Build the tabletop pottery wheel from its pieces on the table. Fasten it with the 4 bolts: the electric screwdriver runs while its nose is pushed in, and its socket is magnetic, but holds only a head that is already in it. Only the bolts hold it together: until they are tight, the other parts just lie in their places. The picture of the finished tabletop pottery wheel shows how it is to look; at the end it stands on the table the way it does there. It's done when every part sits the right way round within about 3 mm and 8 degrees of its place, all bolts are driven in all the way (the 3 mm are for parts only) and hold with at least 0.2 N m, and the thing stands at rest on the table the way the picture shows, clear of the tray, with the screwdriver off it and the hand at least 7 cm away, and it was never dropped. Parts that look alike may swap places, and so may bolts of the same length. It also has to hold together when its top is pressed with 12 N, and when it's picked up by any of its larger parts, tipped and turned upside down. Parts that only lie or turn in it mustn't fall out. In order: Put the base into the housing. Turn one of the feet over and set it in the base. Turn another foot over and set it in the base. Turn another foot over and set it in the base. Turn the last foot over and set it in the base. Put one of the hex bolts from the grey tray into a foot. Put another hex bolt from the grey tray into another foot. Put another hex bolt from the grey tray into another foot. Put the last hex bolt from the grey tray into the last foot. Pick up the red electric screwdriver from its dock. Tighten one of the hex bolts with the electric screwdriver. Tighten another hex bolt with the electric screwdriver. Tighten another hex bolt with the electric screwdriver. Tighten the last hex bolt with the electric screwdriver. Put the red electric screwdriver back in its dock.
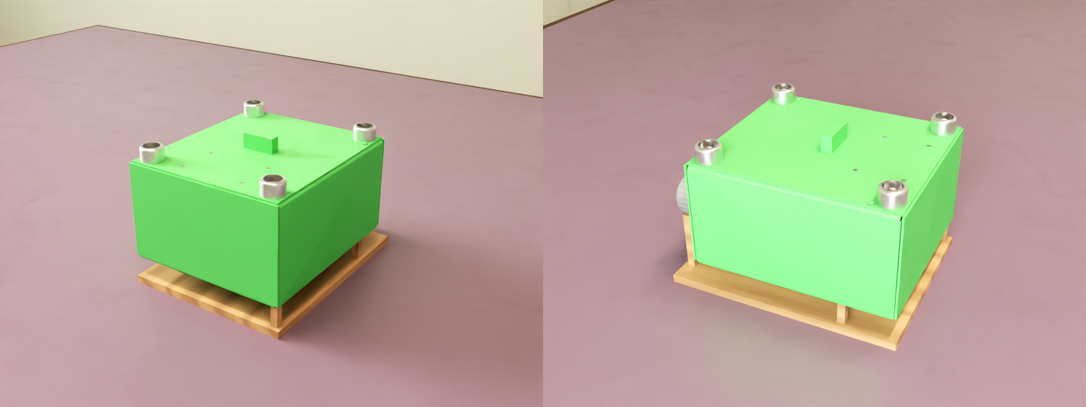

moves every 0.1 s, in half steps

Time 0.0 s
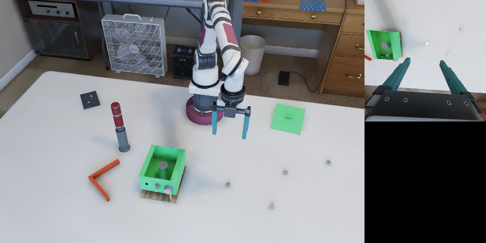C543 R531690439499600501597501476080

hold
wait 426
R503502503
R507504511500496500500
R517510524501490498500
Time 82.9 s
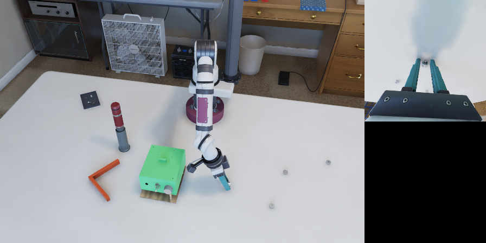C543 R533756440534594503490501599020

hold
R500500500500500500493
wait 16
R500486500
R500470503
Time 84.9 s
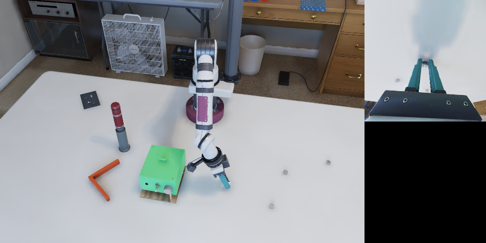C543 R533755440534594503490501599017

R491450505501500508500
R477432510500500516500
R462430516498500524500
R450438521499500533500
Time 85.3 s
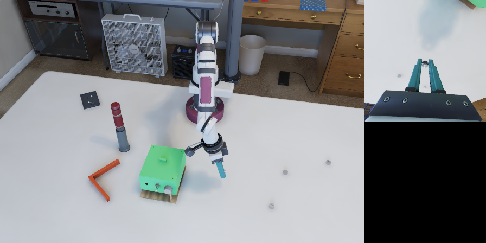C543 R528742442524597501490501599017

R444448522498500537500
R441458522499500540500
R443466523499500540500
R443470523499500540500
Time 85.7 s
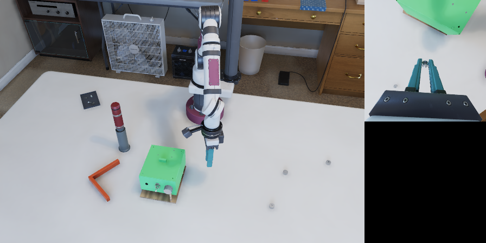C543 R514731448493600498490501599017

R443474523497500539500
R441476522497500539500
R442480525497500542500
R442484525497500542500
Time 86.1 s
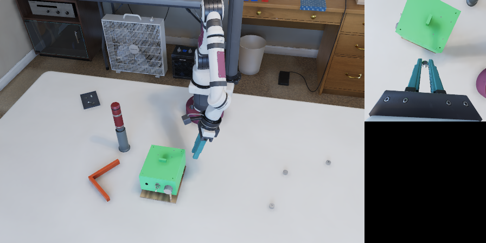C543 R503727452469595496489501599017

R441486522496500540500
R440488524496500540500
R440490524499500540500
R441490522497502539500
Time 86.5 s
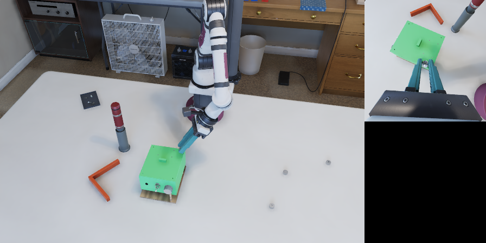C543 R489724457441580493489500599017

R441492522496502540500
R441492522496500540500
R443496523496500540500
R446498523496500540500
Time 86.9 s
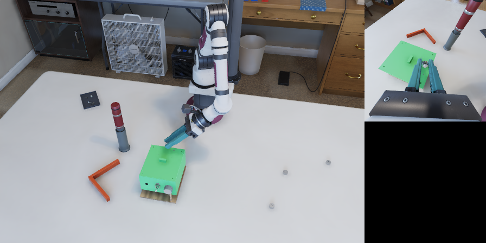C543 R477722462421560491489501599017

R447500521497500539500
R445504520497500539500
R452510518496500533500
R465516515497500526500
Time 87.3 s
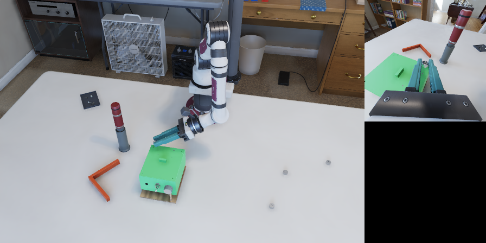C543 R466724466408538489489501599017

R480520509499500514500
R492522504501500506500
R499518502
R500510500
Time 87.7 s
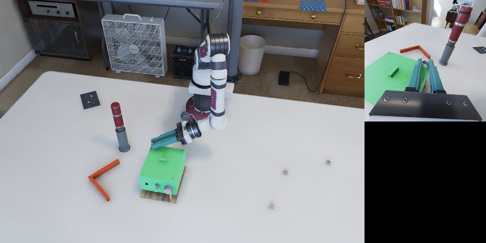C543 R465728467407534489489500599017

hold
hold
R500500500
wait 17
R500504500
R500506500
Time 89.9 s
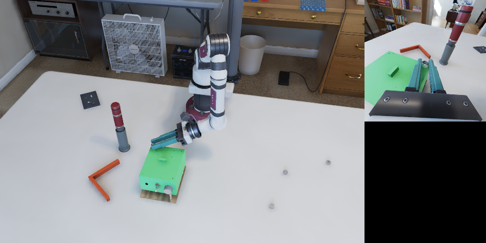C543 R465728467407534489489500599017

R500506500
hold
hold
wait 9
R502500501
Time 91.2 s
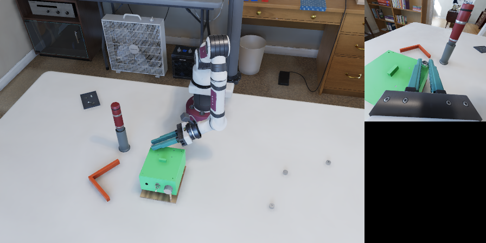C543 R465729467407534489489501599017

hold
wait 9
R500500500500500500514
R500500500500500500511
hold
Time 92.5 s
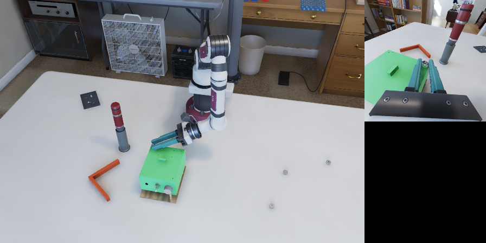C543 R465729467407534489489500599025

hold
hold
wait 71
R500494500
R500478500
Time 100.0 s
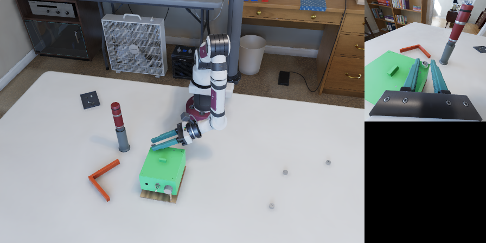C543 R465728467407534489489500599028

R509466495501500496500
R530464485501498486500
R549470478504498475500
R562484470507498469500
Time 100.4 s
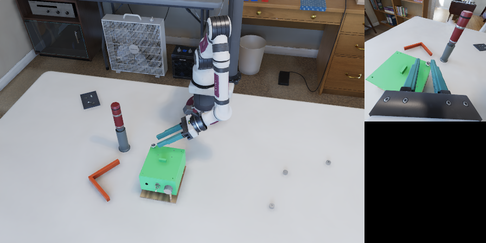C543 R472721463412546489488500599028

R569496465508498465500
R573504464507498462500
R574508465507498462500
R576510463507498462500
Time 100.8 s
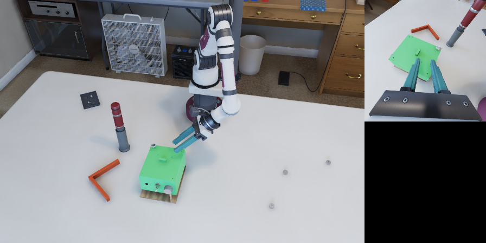C543 R488722456427568492486497599028

R574512462507496462500
R574516462507496462500
R573518464506498461500
R573518464506498461500
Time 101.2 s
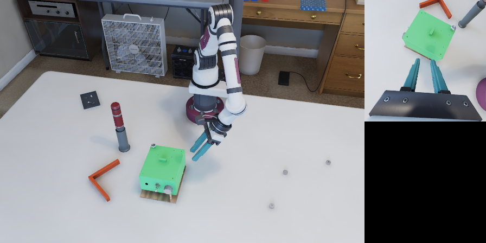C543 R504725448449586495484496599028

R573518466507496462500
R574518465507496462500
R574518465506498461500
R573520464506498461500
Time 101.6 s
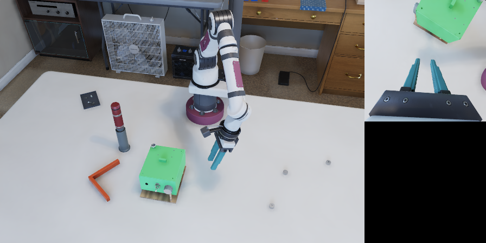C543 R518728442470595499481495598028

R573522464506498461500
R573524464506496461500
R573524464506496461500
R574524462506498461500
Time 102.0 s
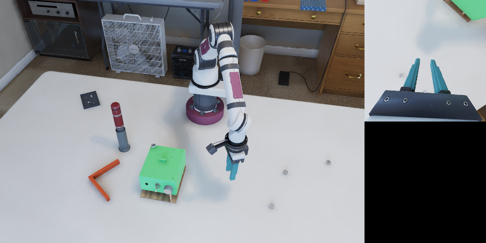C543 R536734434500600504477496597028

R574526462507498459500
R574530465507498459500
R573530464506498461500
R573532464506498461500
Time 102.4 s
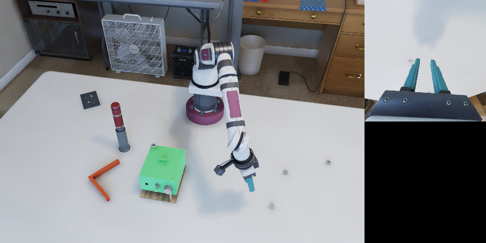C543 R552739426527596510474497597028

R572534465506498461500
R570534467504500463500
R564534472504500467500
R550534476504500473500
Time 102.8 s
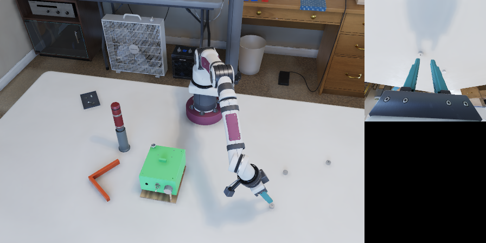C543 R564746420547587515472499596028

R535534482503500480500
R518530491
R505522497499502494500
hold
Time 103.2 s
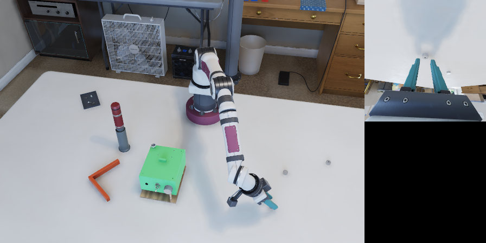C543 R569752418555582516472500596028

hold
hold
hold
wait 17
R500504500
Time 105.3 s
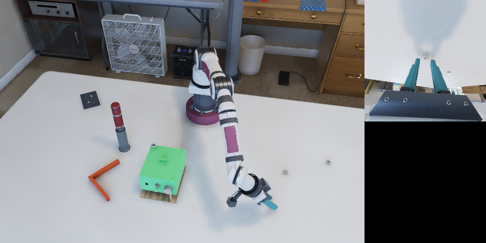C543 R569752418555582516472500596028

R500512497
R498516496
R498516499
R500514500
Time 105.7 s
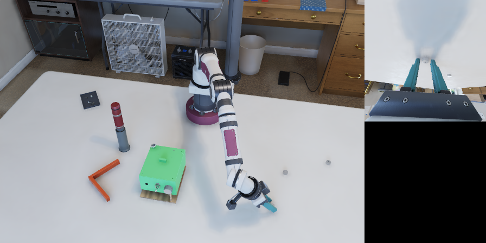C543 R569755417555582516472500596028

R500508500
hold
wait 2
R500500500500500500485
hold
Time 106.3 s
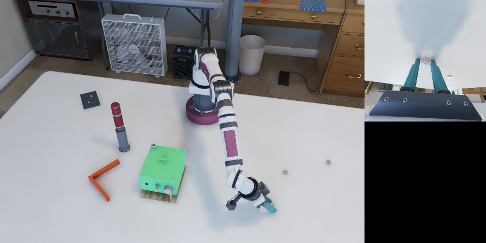C543 R569756417555582516472500596028

hold
R500500500500500500493
hold
hold
R500500500500500500504
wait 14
R500496500497498503500
R500488500495498509500
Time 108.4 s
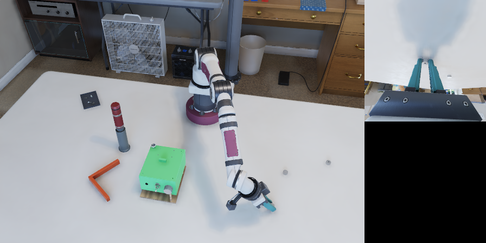C543 R569755417554582516472501596017

R502488501492496519500
R503492500487494528500
R500494500485494532500
R500496500484494533500
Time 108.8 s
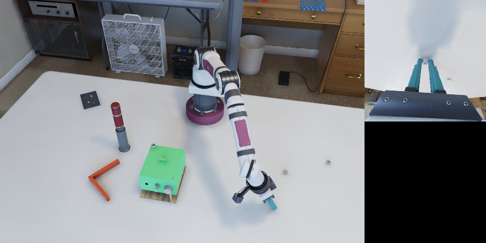C543 R569753417538592510468503595017

R500498500482494535500
R500496500482494535500
R500496500485494534500
R500498500485494534500
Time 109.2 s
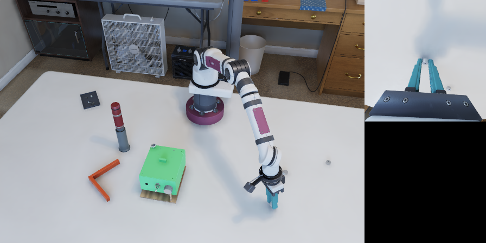C543 R569753417514599499463506593017

R500500500482492535500
R500500500482492535500
R499498502484494533500
R499498502484494533500
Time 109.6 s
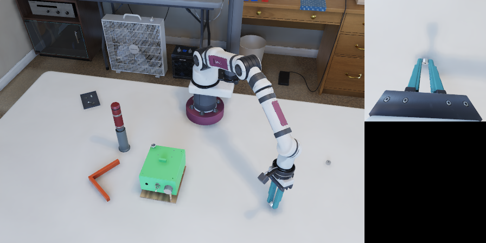C543 R568752417489598486456508590017

R500500500482494535500
R500500500484494536500
R500500500484494536500
R502500501482494535500
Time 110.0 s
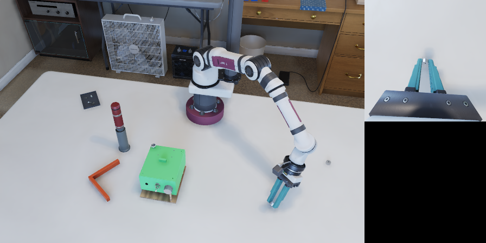C543 R569752417466590473450506586017

R500502503482492535500
R500502500484492533500
R498502499484494533500
R498504499482494535500
